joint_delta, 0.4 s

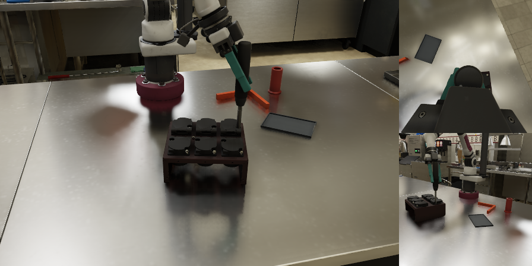R joints -5 28 93 20 57 -98, 471 145 209, 21 45 -87, 92 -40 2, 30. Camera 1201 -133 531, -84 19 -51, 22 98 1

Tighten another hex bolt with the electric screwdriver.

R499501501501497500471
